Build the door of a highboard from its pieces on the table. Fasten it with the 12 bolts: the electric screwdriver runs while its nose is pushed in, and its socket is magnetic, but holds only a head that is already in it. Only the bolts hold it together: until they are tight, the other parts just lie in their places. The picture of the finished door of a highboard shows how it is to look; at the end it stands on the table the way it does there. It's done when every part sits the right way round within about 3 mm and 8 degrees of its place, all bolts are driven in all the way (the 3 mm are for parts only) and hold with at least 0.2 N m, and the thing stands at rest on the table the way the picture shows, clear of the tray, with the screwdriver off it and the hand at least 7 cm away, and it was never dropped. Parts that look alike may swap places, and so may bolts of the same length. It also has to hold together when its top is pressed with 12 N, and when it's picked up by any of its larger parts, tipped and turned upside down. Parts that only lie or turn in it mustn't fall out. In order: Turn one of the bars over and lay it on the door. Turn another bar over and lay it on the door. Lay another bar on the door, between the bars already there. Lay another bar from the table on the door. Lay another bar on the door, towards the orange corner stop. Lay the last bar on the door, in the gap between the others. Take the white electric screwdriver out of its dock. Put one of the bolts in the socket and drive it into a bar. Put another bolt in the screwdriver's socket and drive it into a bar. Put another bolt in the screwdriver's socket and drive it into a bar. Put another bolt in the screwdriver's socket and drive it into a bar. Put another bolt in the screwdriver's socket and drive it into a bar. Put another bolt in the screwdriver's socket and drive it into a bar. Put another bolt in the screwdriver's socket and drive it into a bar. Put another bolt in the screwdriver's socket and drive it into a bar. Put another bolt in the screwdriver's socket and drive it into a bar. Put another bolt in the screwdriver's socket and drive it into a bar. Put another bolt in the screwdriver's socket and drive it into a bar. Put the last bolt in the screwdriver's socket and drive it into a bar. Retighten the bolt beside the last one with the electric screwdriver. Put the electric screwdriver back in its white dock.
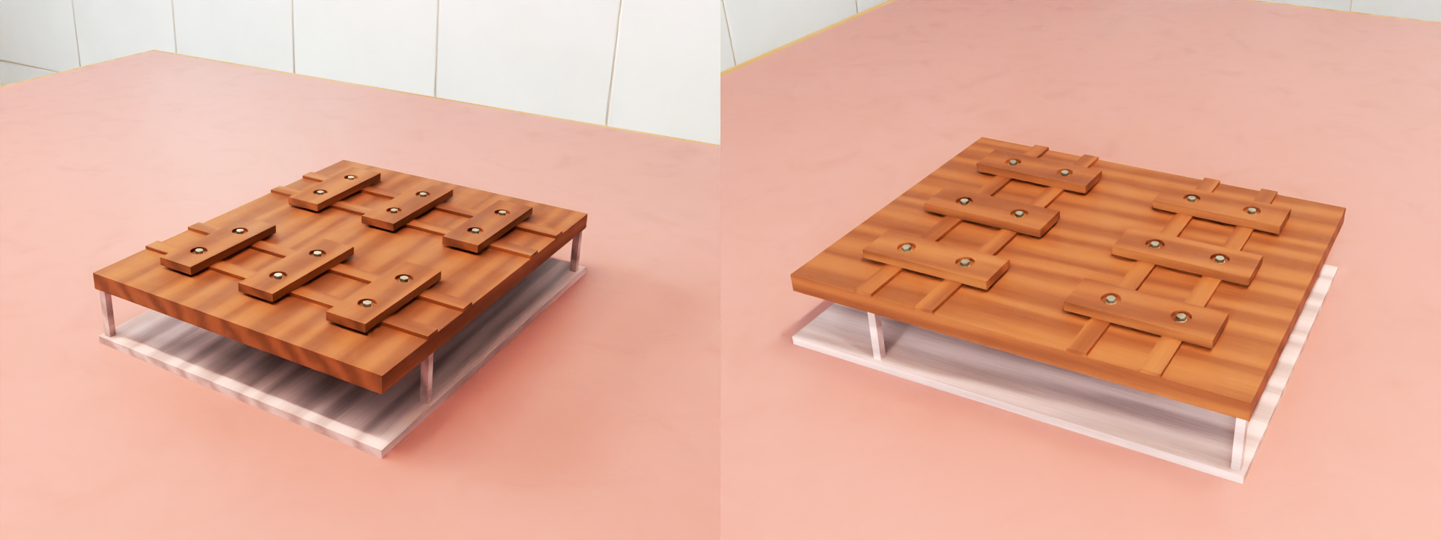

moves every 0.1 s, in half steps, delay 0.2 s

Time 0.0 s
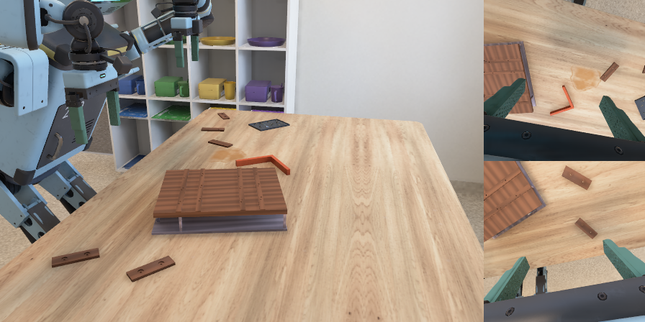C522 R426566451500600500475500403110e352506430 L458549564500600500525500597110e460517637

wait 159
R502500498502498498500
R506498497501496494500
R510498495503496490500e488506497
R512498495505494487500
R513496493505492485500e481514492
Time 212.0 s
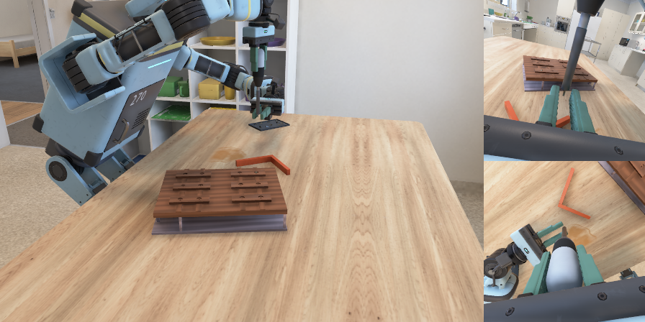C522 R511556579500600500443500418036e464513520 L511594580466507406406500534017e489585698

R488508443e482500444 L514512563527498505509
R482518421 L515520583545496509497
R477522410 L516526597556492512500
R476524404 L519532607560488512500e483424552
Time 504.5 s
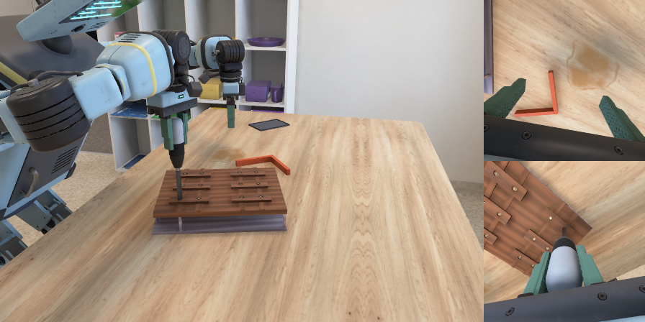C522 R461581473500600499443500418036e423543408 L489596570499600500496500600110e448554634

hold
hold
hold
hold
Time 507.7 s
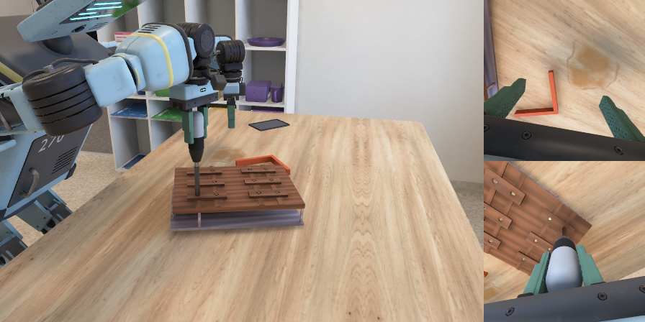C522 R472578473498600499443498418036e427539415 L489596570499600500496500600110e448554634

hold
hold
hold
hold
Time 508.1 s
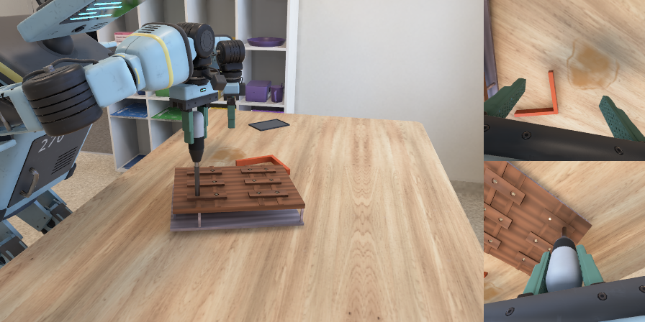C522 R472578473498600499443498418036e427539415 L489596570499600500496500600110e448554634

hold
hold
hold
hold
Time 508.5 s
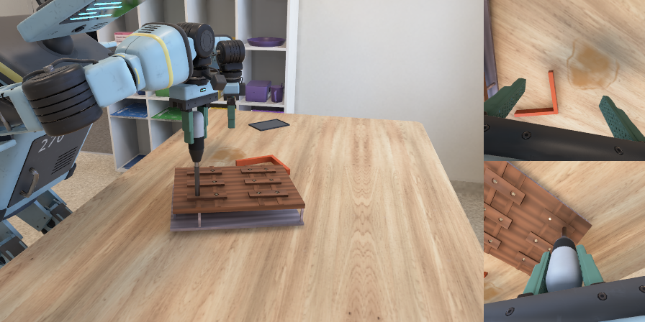C522 R472578473498600499443498418036e427539415 L489596570499600500496500600110e448554634

hold
hold
hold
hold
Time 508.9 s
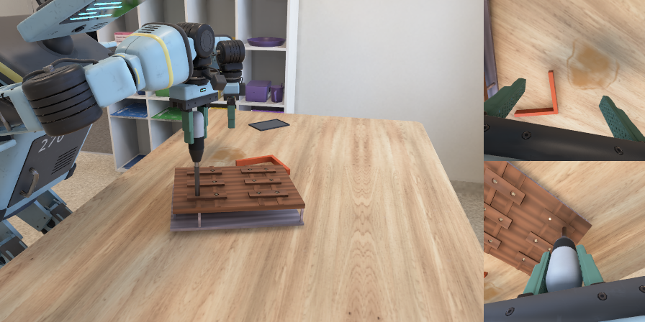C522 R472578473498600499443498418036e427539415 L489596570499600500496500600110e448554634

hold
hold
hold
hold
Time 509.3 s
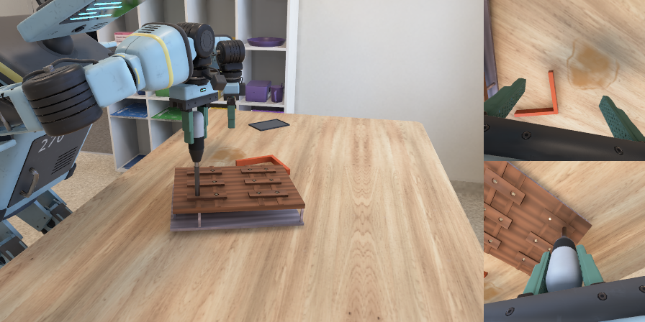C522 R472578473498600499443498418036e427539415 L489596570499600500496500600110e448554634

hold
hold
hold
R504492502
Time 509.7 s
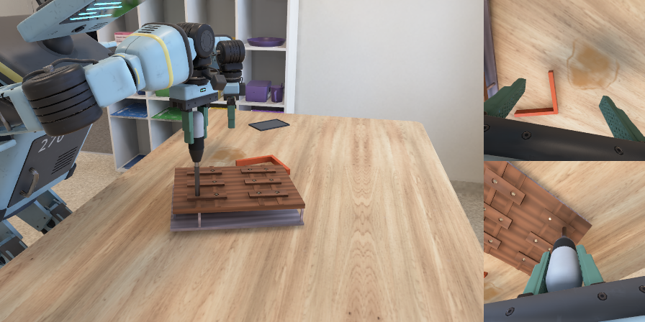C522 R472578473498600499443498418036e427539415 L489596570499600500496500600110e448554634

R514488503
R527482505
R539476508
R545474509
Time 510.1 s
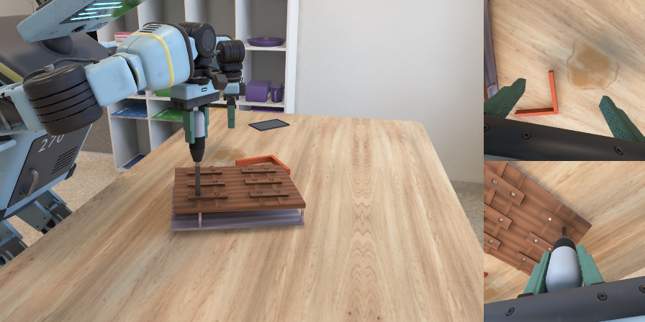C522 R474577473497600498444497417036e428539417 L489596570499600500496500600110e448554634

R539476508e502476520
R529480507e495470509
R514482503
hold
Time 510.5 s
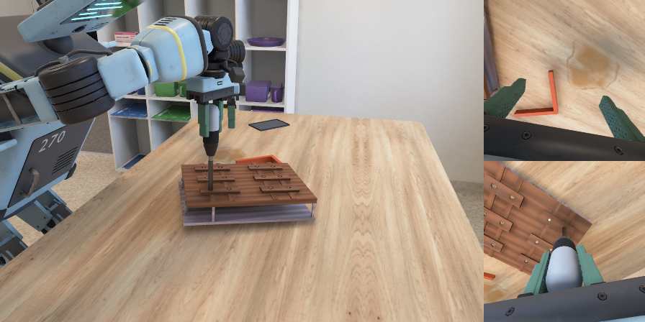C522 R482574475496600497444496418036e430535424 L490597570499600500496500600110e448554634

hold
hold
hold
hold
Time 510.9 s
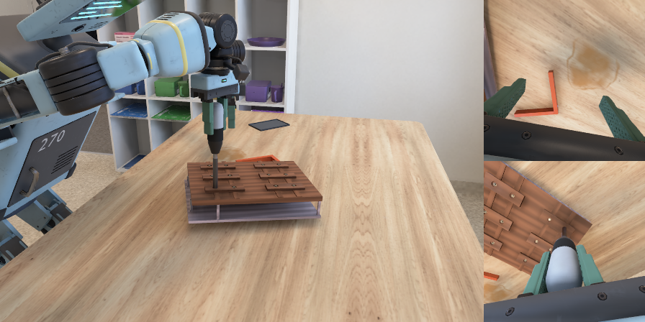C522 R483573474497600497443496418036e430534424 L490597570499600500496500600110e448554634

hold
R502490502
hold
hold
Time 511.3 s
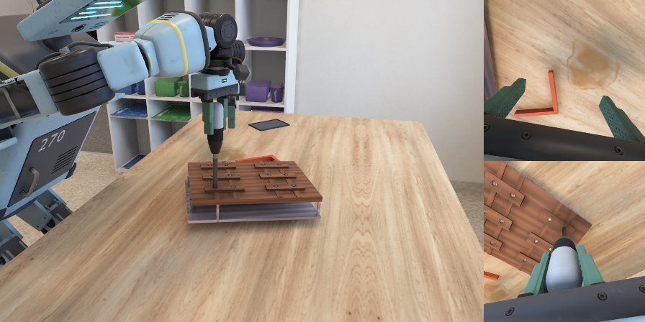C522 R483573474497600497444496418036e430534424 L490597570499600500496500600110e448554634

hold
hold
hold
hold
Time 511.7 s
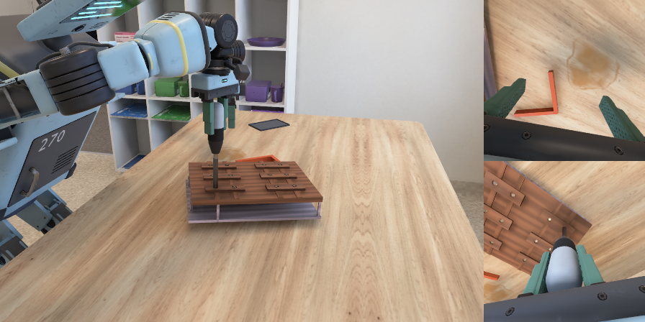C522 R483573474497600497444496418036e430534424 L490596570499600500496500600110e448554634

hold
hold
hold
hold
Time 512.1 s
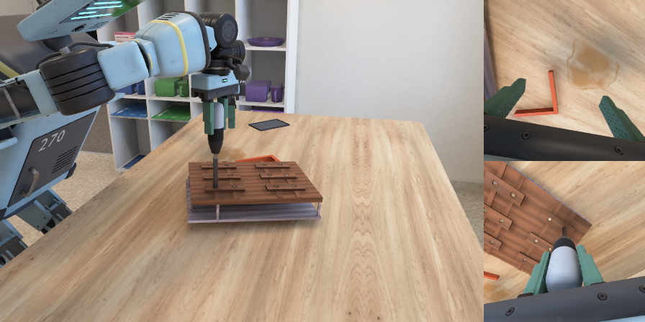C522 R483573474497600497444496418036e430534424 L490597570499600500496500600110e448554634

hold
hold
hold
hold
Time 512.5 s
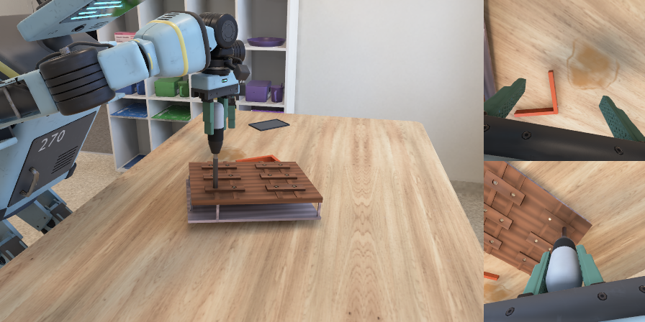C522 R483573474497600497443496418036e430534424 L490597570499600500496500600110e448554634

hold
hold
hold
hold
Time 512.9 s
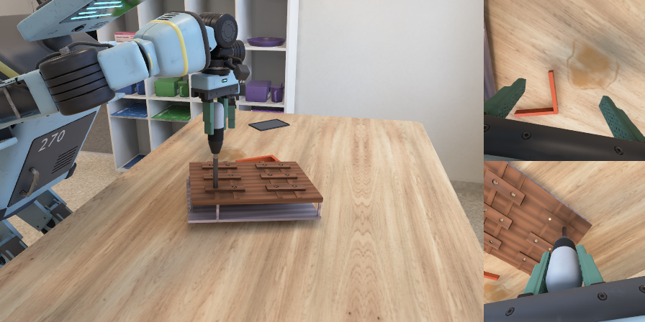C522 R483573474497600497443496418036e430534424 L490597570499600500496500600110e448554634

hold
hold
R500494502
R500498502
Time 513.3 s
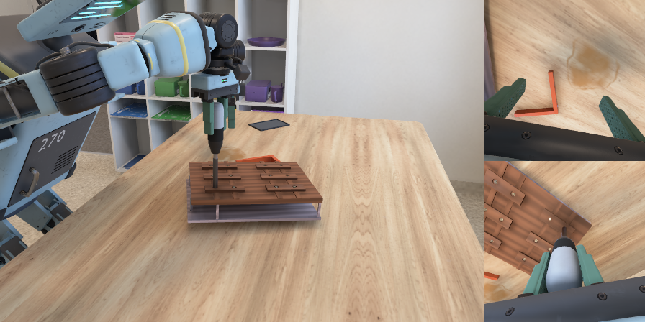C522 R483573474497600497443496418036e430534424 L490597570499600500496500600110e448554634

R498502502
R498502500
R498502500
R498502500
